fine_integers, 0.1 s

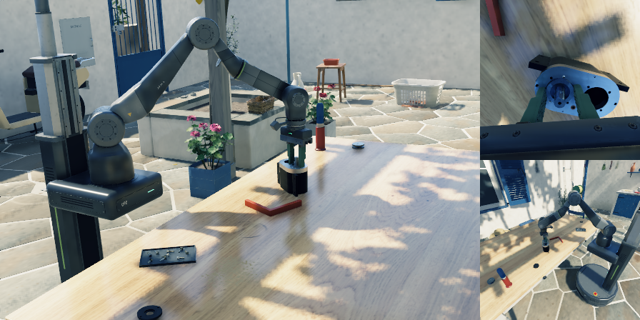R 556 378 863, 0 -1 -100, -94 34 0, 40. Base. Camera 1391 -1274 1441, -52 80 -29, 85 53 -5
55636,37814,86337,18044,-25649,58,3993,0,0,0

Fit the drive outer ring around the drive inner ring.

55570,37819,86303,18046,-25649,80,5493,-4,16,2
